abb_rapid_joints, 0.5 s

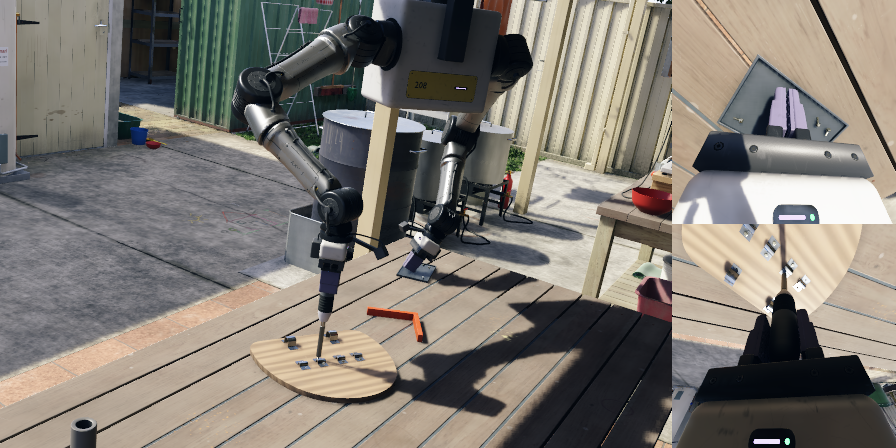R joints 52 60 -87 87 71 -60 -29, 460 -425 195, 0 0 -100, 87 -48 0, 31. L joints -47 10 -24 99 20 -49 87, -31 72 22, -10 -44 -89, -97 23 0, 2. Torso joints 571. Base. Camera 1803 -1072 801, -86 41 -30, 39 91 13
T_ROB_R: MoveAbsJ [52.1,60.3,-86.7,87.3,71.0,-59.9,-29.3], vmax, fine, tool0;
T_ROB_R: g_MoveTo 31.2;
T_ROB_L: MoveAbsJ [-47.2,9.7,-24.3,99.1,20.1,-49.2,86.8], vmax, fine, tool0;
T_ROB_L: g_MoveTo 1.8;
Set_torso [571.3];
Set_base [0.0,0.0,0.0];

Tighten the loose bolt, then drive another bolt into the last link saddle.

T_ROB_R: MoveAbsJ [51.7,60.0,-86.6,86.7,71.0,-59.5,-29.5], vmax, fine, tool0;
T_ROB_R: g_MoveTo 0.0;
T_ROB_L: MoveAbsJ [-47.0,9.6,-24.3,98.7,20.3,-49.0,86.7], vmax, fine, tool0;
T_ROB_L: g_MoveTo 2.8;
Set_base [0.1,-0.2,0.0];
